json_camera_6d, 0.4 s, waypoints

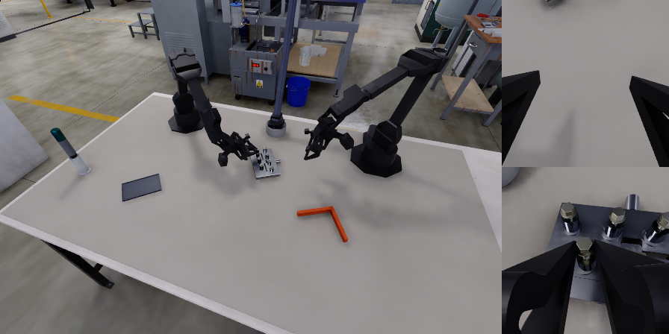R 21 -70 1037, 73 21 65, 39 65 -65, 13. L 224 -56 932, -28 60 75, 34 -67 67, 66. Camera 738, -2 -71 -71
{"right": {"position": [0.021, -0.070, 1.037], "rotation": [0.558, -0.731, -0.393, 0.391, 0.649, -0.652], "gripper": 0.013}, "left": {"position": [0.224, -0.056, 0.932], "rotation": [-0.899, -0.437, 0.016, 0.335, -0.667, 0.666], "gripper": 0.066}}

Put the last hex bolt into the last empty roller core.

{"right": {"position": [0.021, -0.067, 1.040], "rotation": [0.562, -0.725, -0.398, 0.391, 0.657, -0.645], "gripper": 0.028}, "left": {"position": [0.224, -0.056, 0.932], "rotation": [-0.900, -0.436, 0.016, 0.335, -0.667, 0.666], "gripper": 0.066}}
